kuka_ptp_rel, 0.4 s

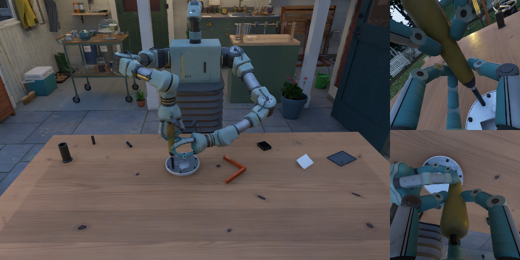R joints 104 20 -104 75 -107 103 -55, 580 -107 951, -1 0 -100, -25 -97 0, 22, tips 0 -19 145, 17 10 144, -17 8 145. L joints 65 24 -92 82 -139 -21 -54, 591 -100 894, 34 -94 0, -94 -34 0, 20, tips 0 32 145, 7 -9 144, -7 -9 144. Torso joints 305. Base. Camera 1535 1 1545, -86 -1 -51, 0 100 -1

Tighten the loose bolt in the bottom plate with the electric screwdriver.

R: PTP_REL {A1 0.28, A2 -0.07, A3 -0.17, A4 -0.06, A5 0.22, A6 0.01, A7 -2.23}
R: GRIP(7.2)
R: SET_thumb({thumb_x 0.0, thumb_y 1.0, thumb_z -0.5})
L: PTP_REL {A1 -0.18, A2 2.16, A3 0.04, A4 2.17, A5 0.02, A6 -0.04, A7 -0.24}
L: GRIP(34.6)
L: SET_thumb({thumb_x 0.0, thumb_y 12.5, thumb_z 1.7})
L: SET_index({index_x 13.0, index_y -8.3, index_z 2.0})
L: SET_middle({middle_x -13.5, middle_y -8.3, middle_z 2.0})
